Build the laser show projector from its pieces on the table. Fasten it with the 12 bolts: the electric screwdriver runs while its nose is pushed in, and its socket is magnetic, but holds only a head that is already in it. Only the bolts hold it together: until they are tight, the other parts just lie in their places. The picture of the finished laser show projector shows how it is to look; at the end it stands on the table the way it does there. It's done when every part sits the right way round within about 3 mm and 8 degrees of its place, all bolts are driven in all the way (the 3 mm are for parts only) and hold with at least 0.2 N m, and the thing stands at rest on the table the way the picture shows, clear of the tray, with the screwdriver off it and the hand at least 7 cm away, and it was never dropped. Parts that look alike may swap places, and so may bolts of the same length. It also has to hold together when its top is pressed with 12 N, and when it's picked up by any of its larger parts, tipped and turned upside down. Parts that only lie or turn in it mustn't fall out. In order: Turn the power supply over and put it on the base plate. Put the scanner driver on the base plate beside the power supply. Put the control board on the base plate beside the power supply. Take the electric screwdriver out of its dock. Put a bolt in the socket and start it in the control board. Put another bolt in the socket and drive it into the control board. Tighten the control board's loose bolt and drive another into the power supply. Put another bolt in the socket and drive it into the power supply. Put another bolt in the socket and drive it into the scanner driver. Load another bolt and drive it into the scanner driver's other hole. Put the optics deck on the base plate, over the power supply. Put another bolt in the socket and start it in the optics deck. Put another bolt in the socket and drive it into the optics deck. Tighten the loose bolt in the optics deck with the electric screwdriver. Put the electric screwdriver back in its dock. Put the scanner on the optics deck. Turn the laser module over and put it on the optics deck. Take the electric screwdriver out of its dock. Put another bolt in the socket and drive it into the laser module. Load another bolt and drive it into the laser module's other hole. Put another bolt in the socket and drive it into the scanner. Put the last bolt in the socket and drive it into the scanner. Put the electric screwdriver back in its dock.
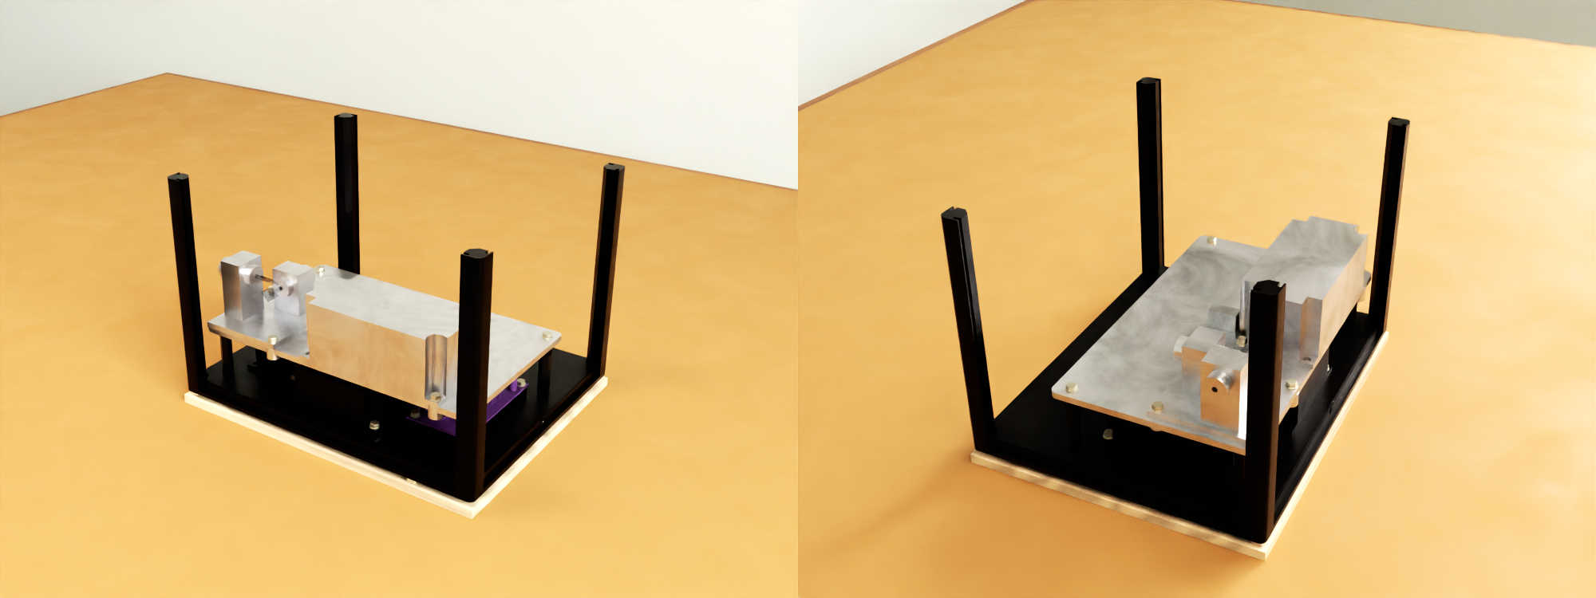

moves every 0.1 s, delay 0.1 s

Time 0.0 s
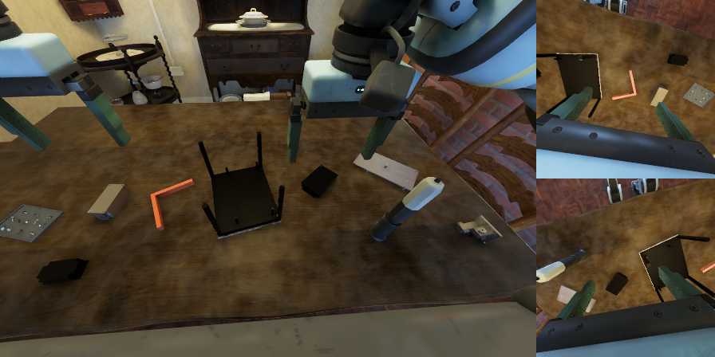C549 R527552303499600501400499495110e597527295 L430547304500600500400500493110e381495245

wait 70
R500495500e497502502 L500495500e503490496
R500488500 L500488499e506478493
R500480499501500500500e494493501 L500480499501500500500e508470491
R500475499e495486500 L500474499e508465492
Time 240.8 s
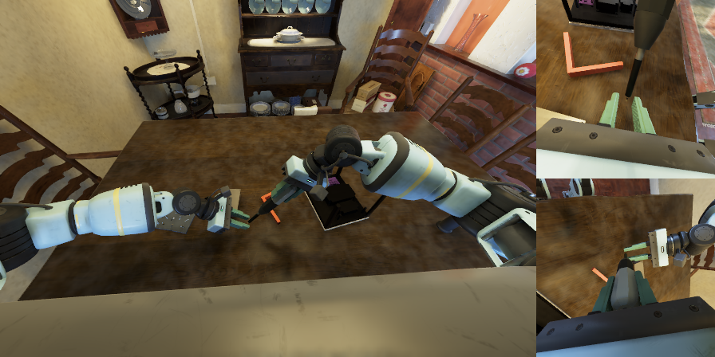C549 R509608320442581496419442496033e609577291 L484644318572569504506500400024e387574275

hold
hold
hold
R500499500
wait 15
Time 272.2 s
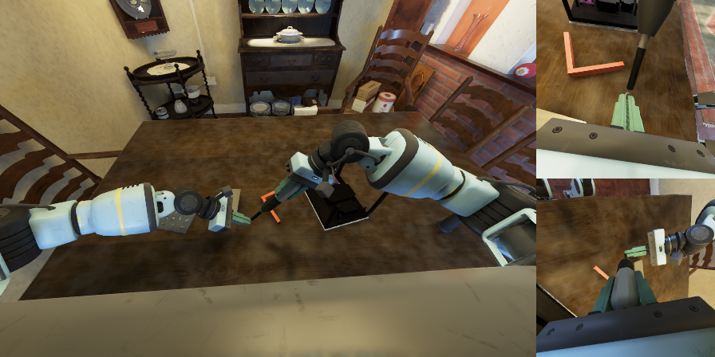C549 R511606320442581497419442496033e611576290 L485644318571570504506500400002e387575276

R497505500
R497504500
R497504499
R497504499
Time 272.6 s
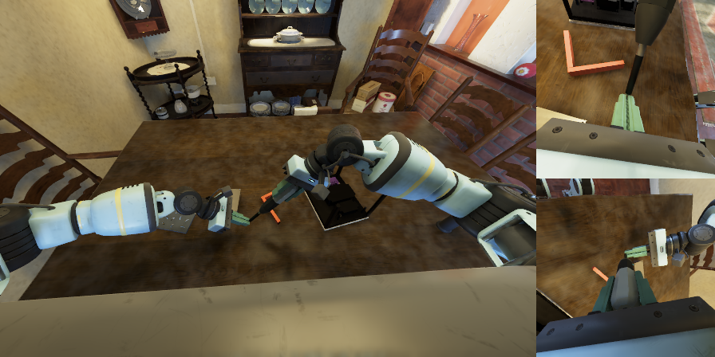C549 R510608320442581497419442496033e609577290 L484645318571570504506500400002e387575276

R497503500 L502497500
R497503500
R497503499
hold
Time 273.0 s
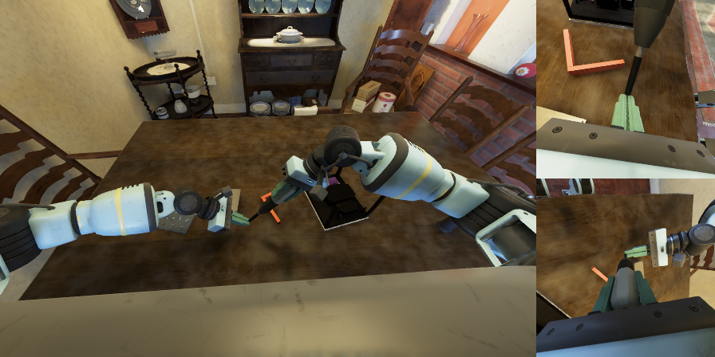C549 R509608321442581497419442496033e609578290 L484645318571571504506500400001e387575276

hold
R500500499
R501499500
R501499500
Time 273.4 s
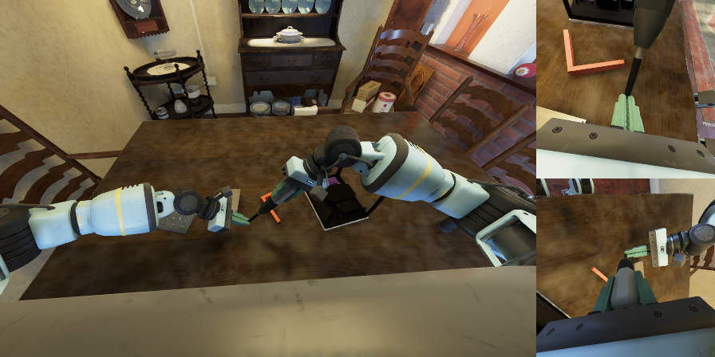C549 R509608321442581497419442496033e609578290 L484645318571570504506500400002e387575276

R501499499
R500499499
hold
hold
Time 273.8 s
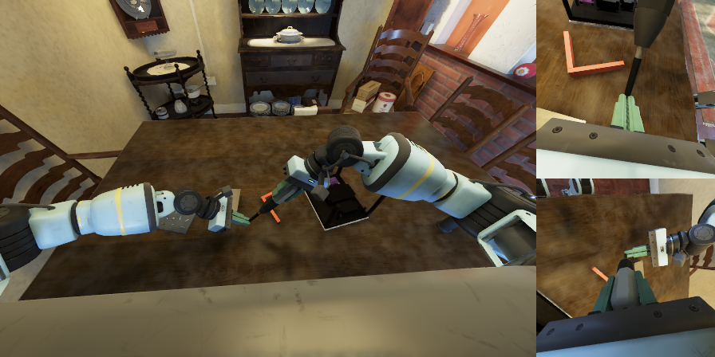C549 R510608321442581497419441496033e610577290 L485644318571570504506500400002e387575276

R500500500
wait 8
L501500500500500500522
hold
hold
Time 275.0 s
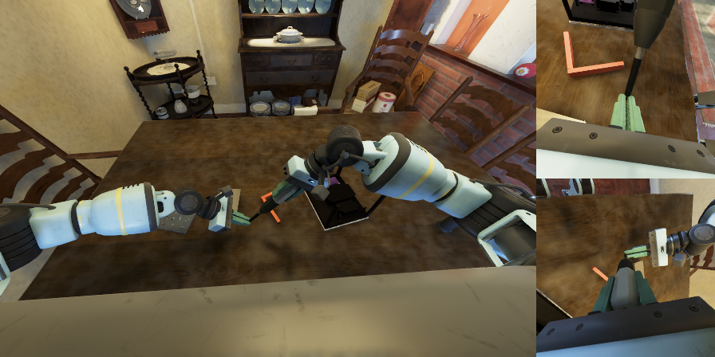C549 R510608320442581497419442496033e610577290 L485644318571570504506500400011e387575276

hold
hold
hold
hold
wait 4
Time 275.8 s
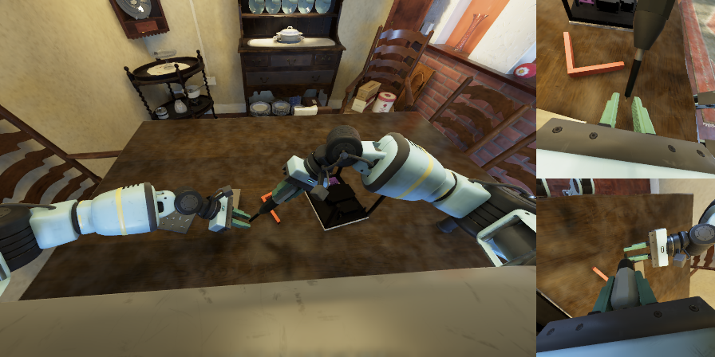C549 R509608321442581497419442496033e609577290 L485644318571570504506500400024e387575276

hold
hold
hold
hold
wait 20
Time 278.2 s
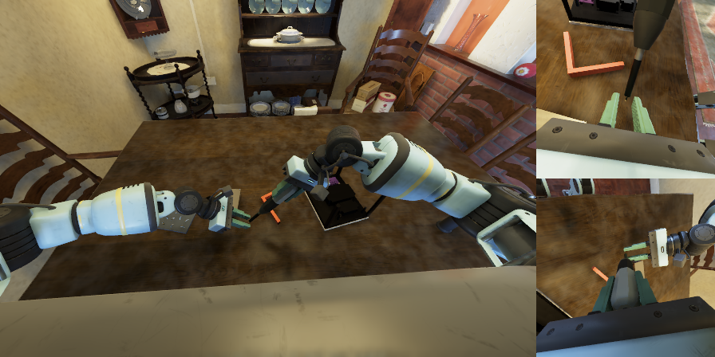C549 R510608321442581497419442496033e609577290 L485644318571570504506500400024e387575276

hold
hold
hold
hold
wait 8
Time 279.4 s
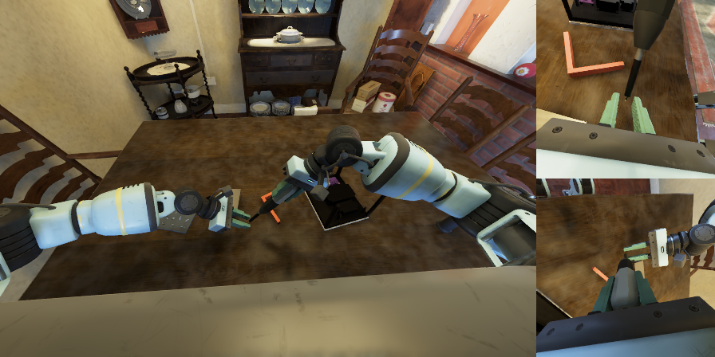C549 R510608321442581497419442496033e609577290 L485644318571570504506500400024e387575276

hold
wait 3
R500498500 L499500500
R502496500 L498502500
R504494500 L497504499501501500500
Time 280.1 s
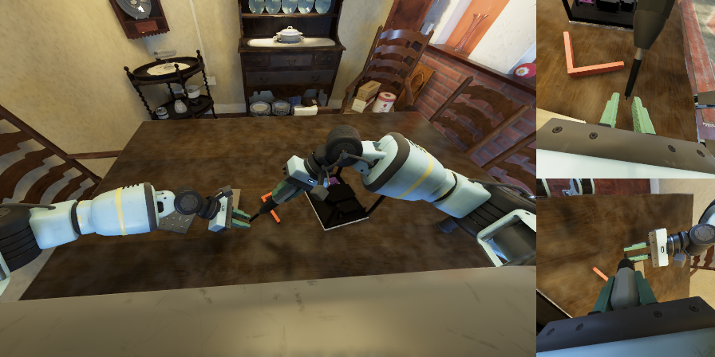C549 R510608321442581497419442496033e609577290 L485644318571570504506500400024e387575276

R505493501 L494506499504503501500
R508491504500500499500 L491507501507507502503
R511489508500500498500 L488507501511512503500
R515489512500500497500 L485507501516517504494
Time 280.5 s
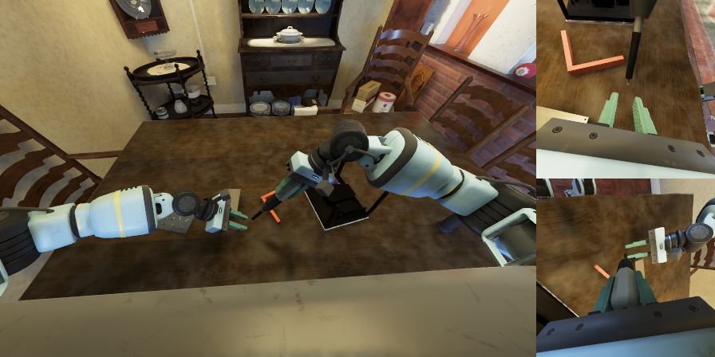C549 R512605322443582497418443496033e611576290 L482647318570571504498507400027e386576274

R519490517501500495500 L482506502521523506500
R521491521501500493500 L480505502525528508500
R523492524501501492500 L480502502528533509500e494493499
R525493526500500491500e498483507 L480501503529537509500
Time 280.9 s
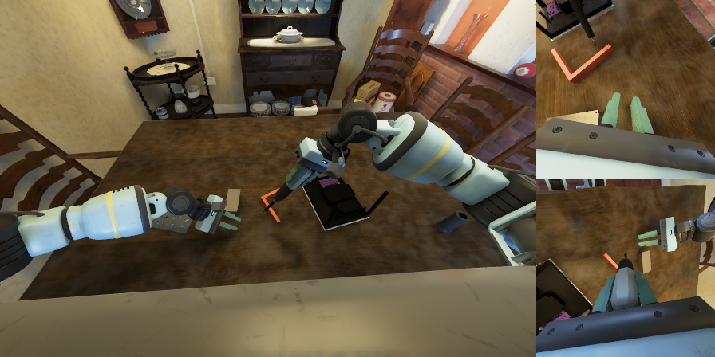C549 R521601330451587497413451495033e611571292 L473650319564577504461537415021e384576272

R526494528500500491500 L478502504528539510500
R526494530501500491500 L477502503528539510497
R526498530501500490500 L478502501526540509507
R526497531501500490500 L479499503525541509500e495492500
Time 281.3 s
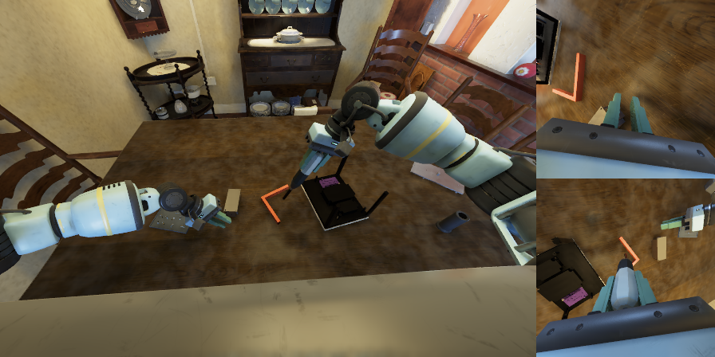C549 R532599342464593498407464495033e609564295 L464651321555584503420553472018e382574271

R525496531501500490500 L478498504524542509500
R524497531501500490500 L478499504523543509500
R523497529502500490500 L478499504522543509500e497492500
R523499528502500490500 L477501503520544509497
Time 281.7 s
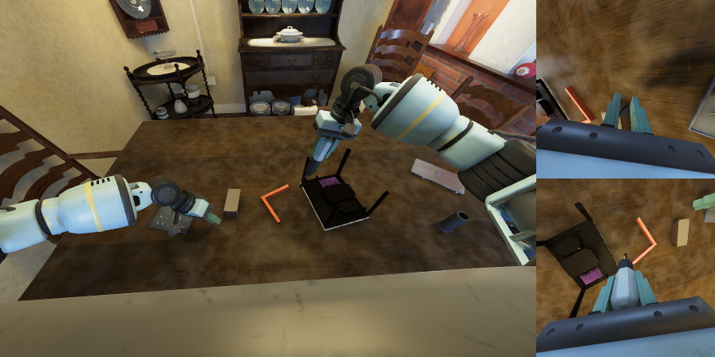C549 R543598355478598498403478494033e604559299 L454649323545589503419539543018e380570270

R523501529501500491500 L477502503519544509500
R523502527501501492500 L478502503518545509500e498493500
R519503522501501493500 L478501503516545509500
R514503516501500494500 L478500503515545509500
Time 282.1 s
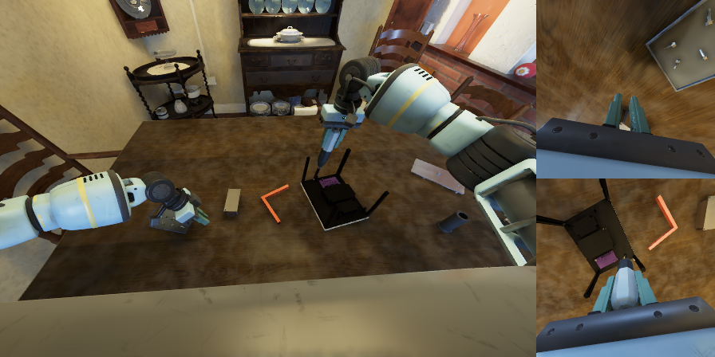C549 R553599367491600500401491495033e598555303 L445650324534594502463511592015e378567270

R511505511500500495500 L478500502514547509500
R507504508501500497500 L478500503512547508497e499492502
R504503504501500498500 L479500504511547508507
R501502501 L479500504510547508500
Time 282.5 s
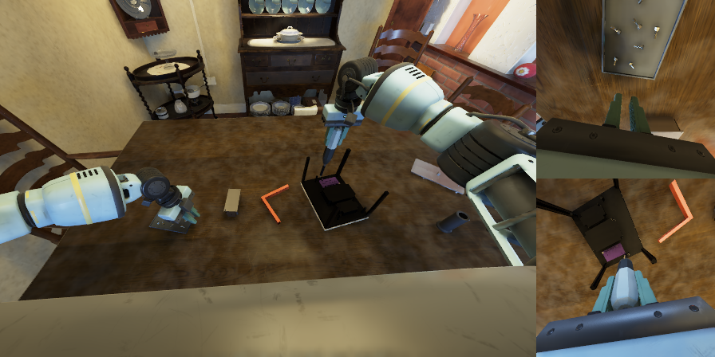C549 R557601372498600501400498495033e594554305 L435650326523597501532491595012e378565270

R500500500 L478500504508548509500
L478500504507548508500e501493503
L480501504505547508500
R500499500 L480502504504544507500
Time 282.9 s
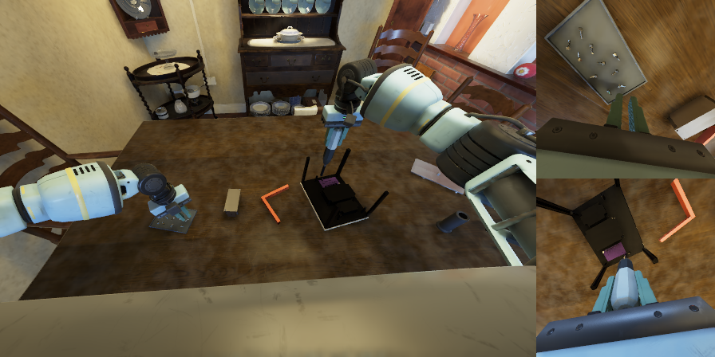C549 R557602372498600501400498495033e594554305 L426650327512599500587490549012e378562271

L483502503503539506503
L485502502502532505500
L488503501501526504495e501496503
L492503500500518503500
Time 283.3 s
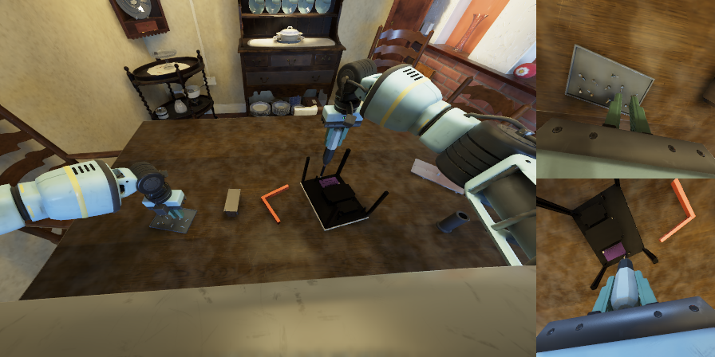C549 R557602372498600501400498495033e594554305 L419651328503600500600497496015e378561271

L496502500500510502500
L498501499500505501500
hold
hold
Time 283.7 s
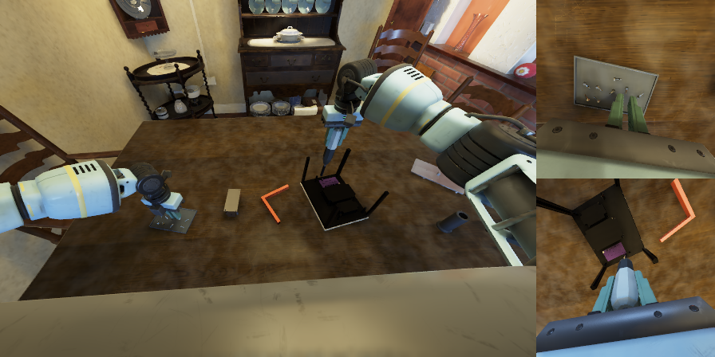C549 R557602372498600501400498495033e594554305 L417652328500600500598500481010e378560272

hold
hold
hold
hold
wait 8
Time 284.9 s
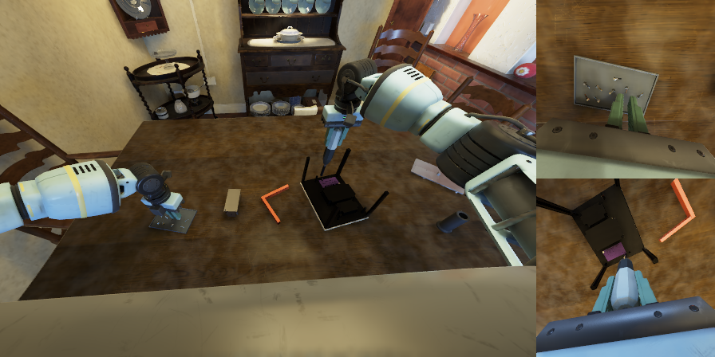C549 R557602372498600501400498495033e594554305 L417652328500600500598500482010e378560272

hold
hold
hold
hold
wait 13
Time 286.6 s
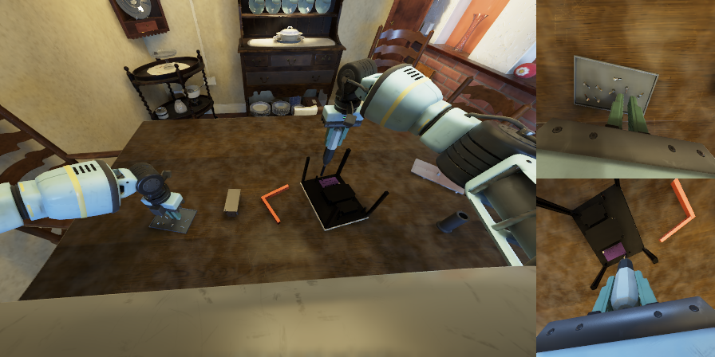C549 R557602372498600501400498495033e594554305 L417652328500600500598500482010e378560272

hold
hold
hold
hold
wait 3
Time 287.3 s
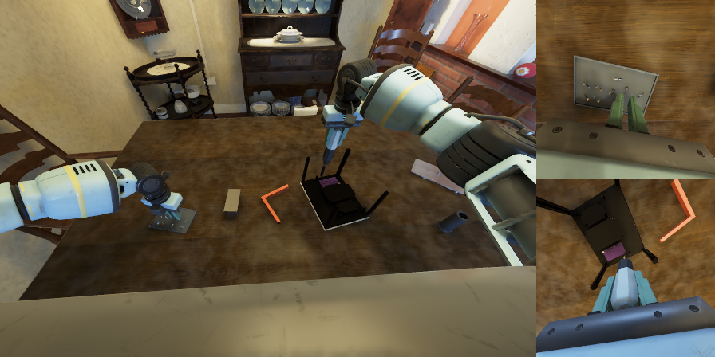C549 R557602372498600501400498495033e594554305 L417652328500600500598500482010e378560272

hold
hold
hold
hold
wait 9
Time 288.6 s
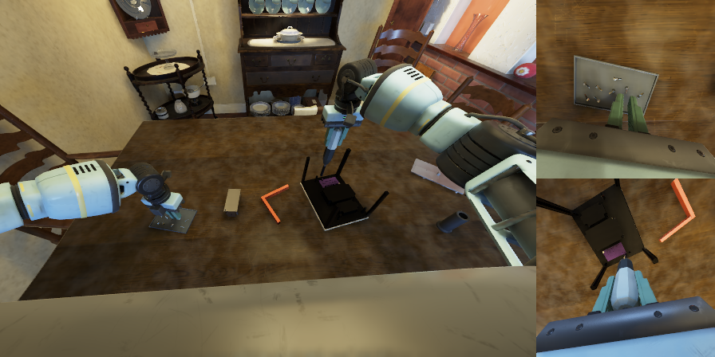C549 R557602372498600501400498495033e594554305 L417652328500600500598500482010e378560272

hold
hold
hold
hold
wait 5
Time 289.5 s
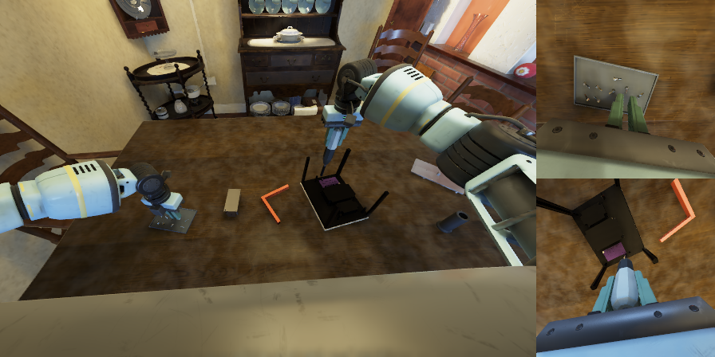C549 R557602372498600501400498495033e594554305 L417652328500600500598500482010e378560272

hold
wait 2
R500499500
R500500500
R501502500
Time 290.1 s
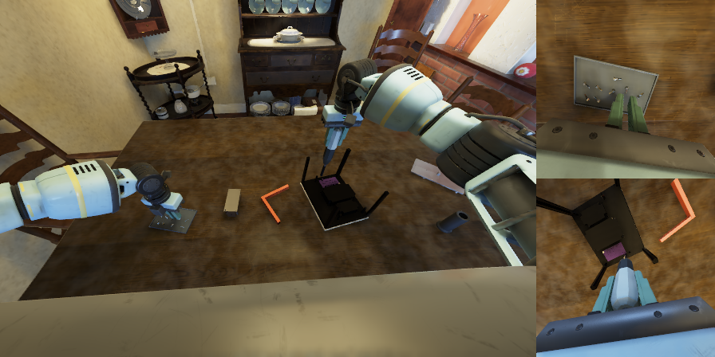C549 R557602372498600501400498495033e594554305 L417652328500600500598500482010e378560272

R501503500
R501504499
R500504499
R500504499
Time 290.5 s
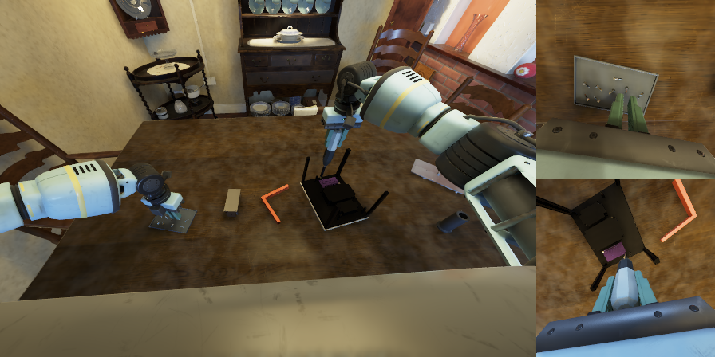C549 R558604372498600501400498495033e594555305 L417652328500600500598500482010e378560272

R500504499
R501504499
R501503500
R500503500
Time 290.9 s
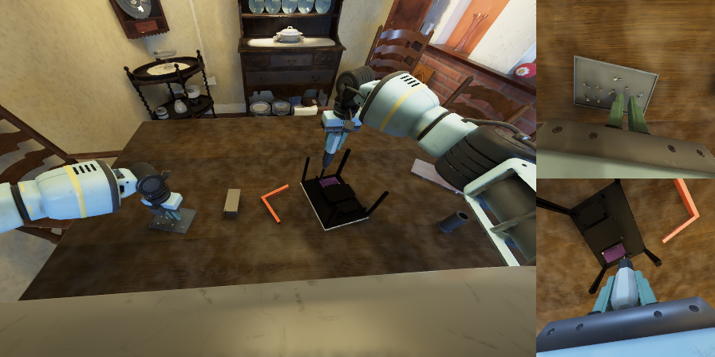C549 R558607372498600501400498495033e594556304 L417652328500600500598500482010e378560272

R499504500
R499504499
R500503499
R501503500
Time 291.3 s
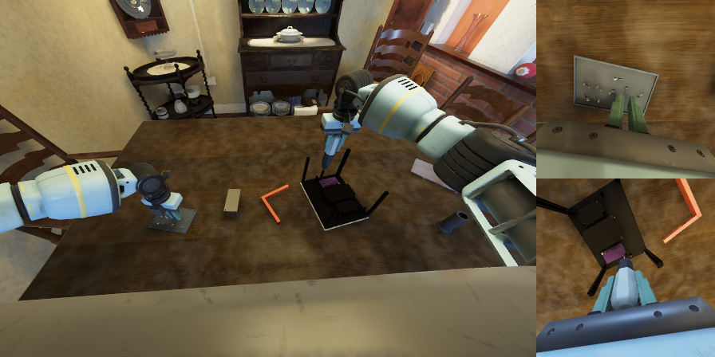C549 R558609372498600501400498495033e594557304 L417652328500600500598500482010e378560272

R500499500
hold
R500499500
hold
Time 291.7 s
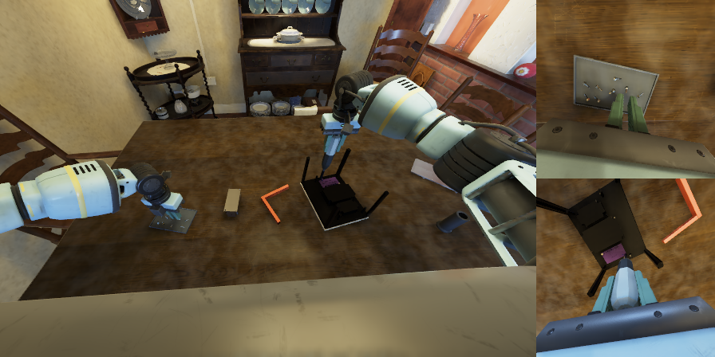C549 R558609372498600501400498495033e594557304 L417652328500600500598499482010e378560272

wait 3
R500498500
hold
R501498500
R501499500
R501501500
R501503500
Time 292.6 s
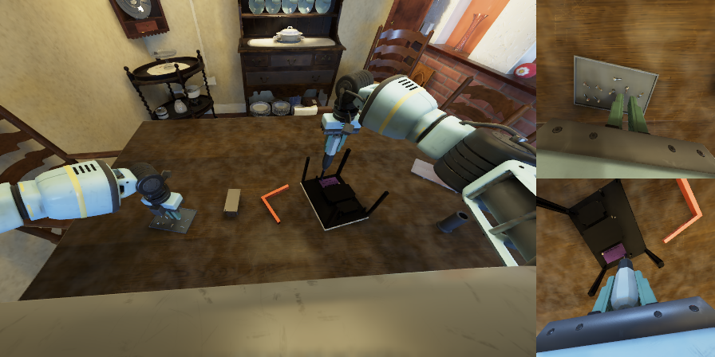C549 R558609372498600501400498495033e594557304 L417652328500600500598500482010e378560272

R501504499
R500504499
R500503500
R500499500
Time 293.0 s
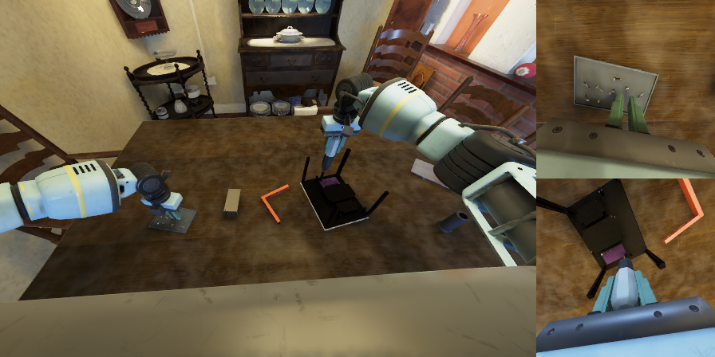C549 R558610372498600501400498495033e595558304 L417652328500600500598500482010e378560272

hold
hold
hold
hold
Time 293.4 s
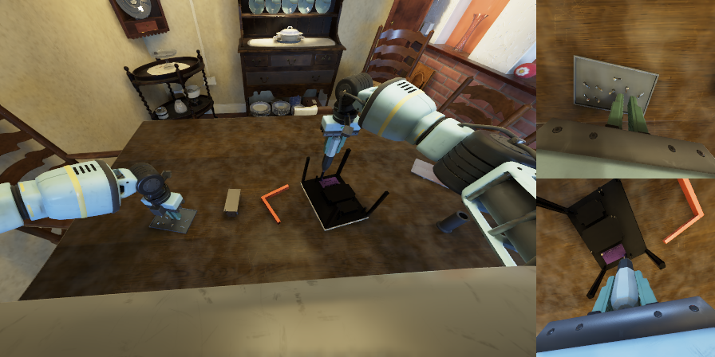C549 R558610372498600501400498495033e595558304 L417652328500600500598499482010e378560272

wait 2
R501500500
R501502500
R501504500
hold
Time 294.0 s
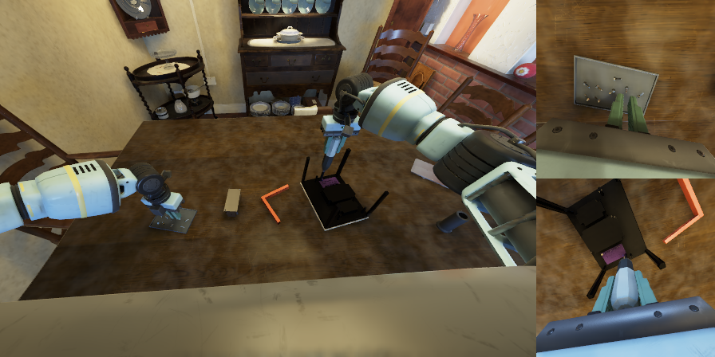C549 R558610372498600501400498495033e595558304 L417652328501600500598500482010e378560272

R500504500
R500504500
hold
hold
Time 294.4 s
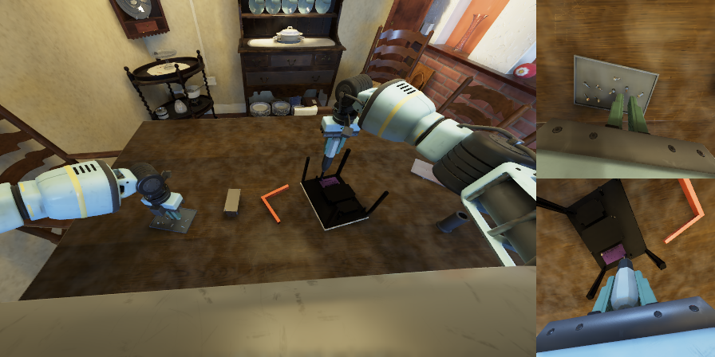C549 R558611372498600501400498495033e595558304 L417652328501600500598499482010e378560272

hold
hold
hold
R501504500 L500500501
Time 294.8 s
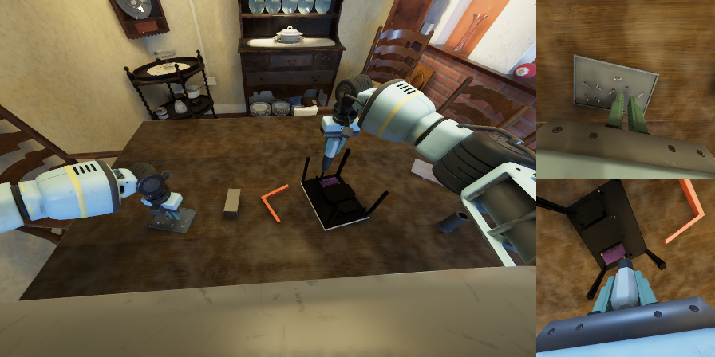C549 R558611372498600501400498495033e595558304 L417652328501600500598499482010e378560272

L500502501500498500500
R501504500 L500505500500497500500
R500505500 L500508500500496500500
L500510501500495500500
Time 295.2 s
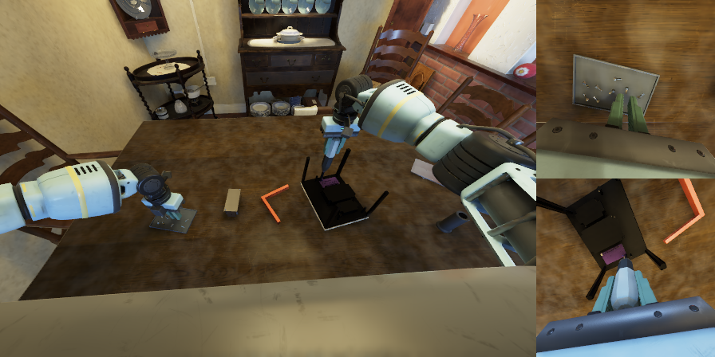C549 R558611372498600501400498495033e595558304 L417653328501600500599499484010e378561272

L500510501500496500500
L500509501
R501505500 L500507501
L500505501
